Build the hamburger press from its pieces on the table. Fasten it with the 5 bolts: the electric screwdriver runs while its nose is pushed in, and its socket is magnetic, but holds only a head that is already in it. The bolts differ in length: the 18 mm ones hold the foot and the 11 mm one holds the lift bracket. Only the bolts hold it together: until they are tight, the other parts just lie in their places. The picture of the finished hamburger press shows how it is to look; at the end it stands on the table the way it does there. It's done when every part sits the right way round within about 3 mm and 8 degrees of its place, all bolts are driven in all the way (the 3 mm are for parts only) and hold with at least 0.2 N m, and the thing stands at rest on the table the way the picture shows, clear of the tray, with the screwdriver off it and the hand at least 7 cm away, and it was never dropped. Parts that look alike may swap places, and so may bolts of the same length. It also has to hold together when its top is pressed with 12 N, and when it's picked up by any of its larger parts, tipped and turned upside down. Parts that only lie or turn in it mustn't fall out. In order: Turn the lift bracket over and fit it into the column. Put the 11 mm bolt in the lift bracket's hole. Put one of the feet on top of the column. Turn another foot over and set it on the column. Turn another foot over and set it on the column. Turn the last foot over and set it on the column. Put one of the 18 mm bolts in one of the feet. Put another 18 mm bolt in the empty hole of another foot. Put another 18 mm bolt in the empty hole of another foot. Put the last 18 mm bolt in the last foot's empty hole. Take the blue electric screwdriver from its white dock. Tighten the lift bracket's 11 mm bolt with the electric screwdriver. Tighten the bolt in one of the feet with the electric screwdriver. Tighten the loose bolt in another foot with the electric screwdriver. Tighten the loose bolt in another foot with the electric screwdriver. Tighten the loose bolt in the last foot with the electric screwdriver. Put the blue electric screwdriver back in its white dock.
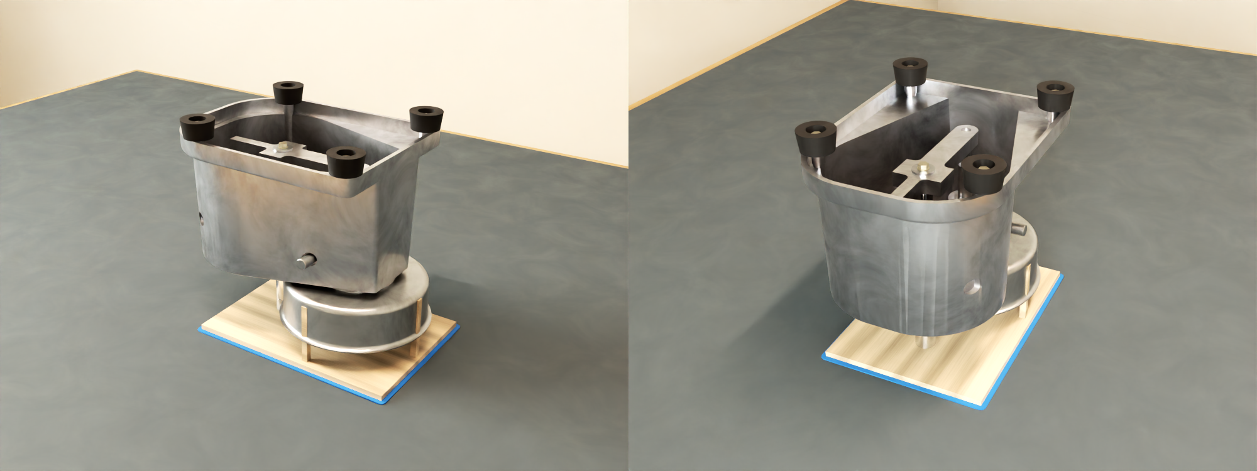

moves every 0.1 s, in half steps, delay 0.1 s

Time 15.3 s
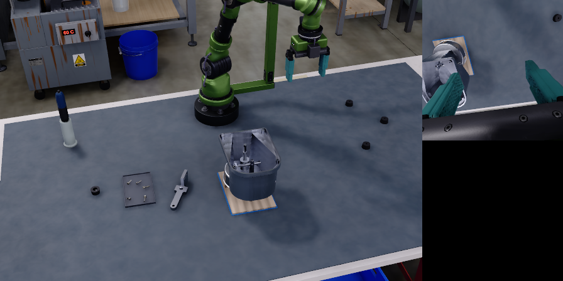C538 R567715598500600500597500525094e516674655

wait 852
R498496500
R489484495499496498500
R477474486498492493500
R457476475497488489500
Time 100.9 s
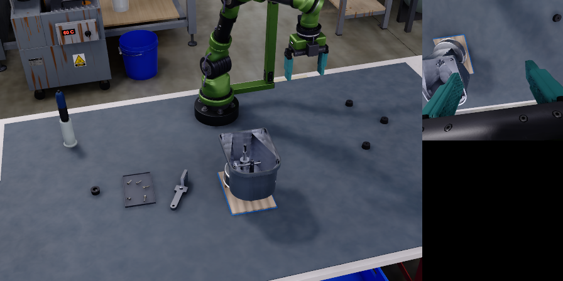C538 R565713597502600499596499527094e516673655

R438486466497486487500
R425498461496484484500
R419510460494482484500
R417520461492480484500
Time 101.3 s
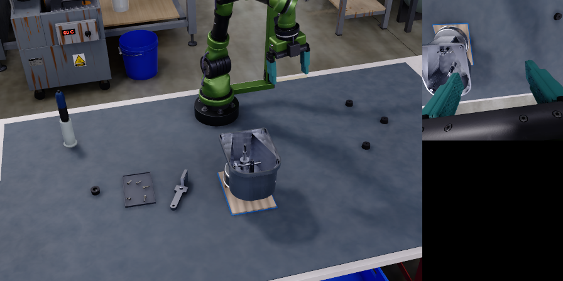C538 R551711590513599497592490538094e510672658

R414528465492480484466
R413532470491482485500
R412532472491482485500
R411532476489482485500
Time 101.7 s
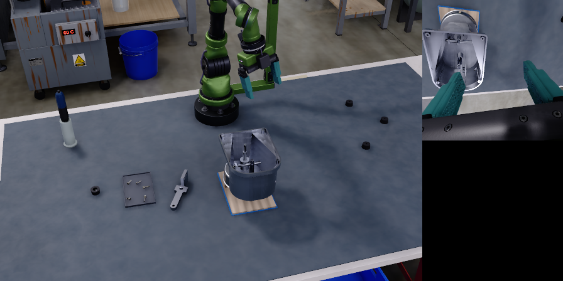C538 R533717582525597493583482552081e504671662

R411534478489482485500
R410538480489482485500
R412542482489482485500
R413544485487482486500
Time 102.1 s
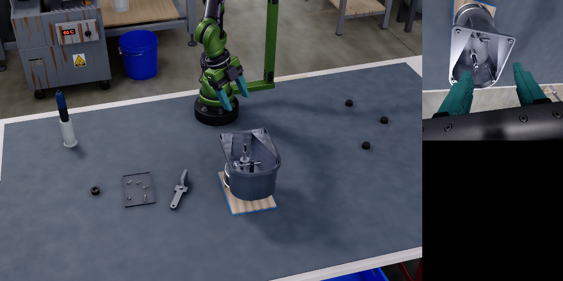C538 R513725577538592490573477564060e501671661

R415544487487482486500
R417550492487482486500
R418556497485482486500
R421556501485484486500
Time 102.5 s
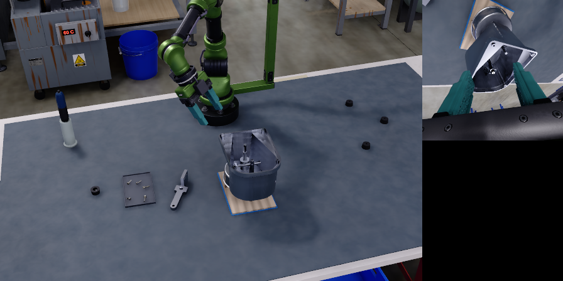C538 R494736575549586487561476576060e497672654

R425556502485484486500
R428560501484484488500
R430564499482484487500
R437572503482484487500
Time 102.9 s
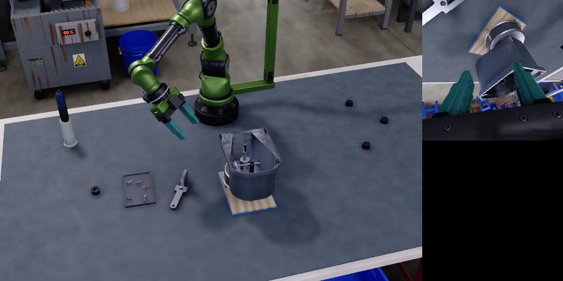C538 R478748575560578484549480585060e490676644

R445580505482486487500
R455584506482486487500
R466586504482486487500
R476590504482488487500e435550472
